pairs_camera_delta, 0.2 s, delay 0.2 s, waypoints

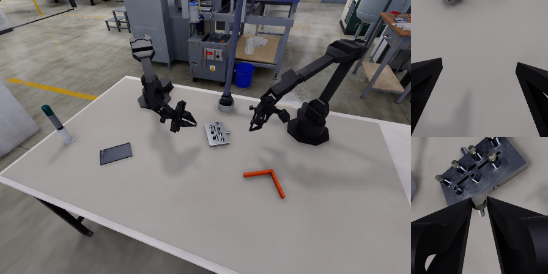R -57 -63 956, 73 35 58, -19 93 -32, 13. L 224 -56 932, -28 60 75, 34 -67 67, 66. Camera 738, -2 -71 -71

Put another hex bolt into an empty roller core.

R: position x=+15 y=-2 z=+6 rotation rx=-3.8 ry=-3.2 rz=-5.6 grip=-5 | L: rotation rx=+0.5 ry=+0.2 rz=-0.6
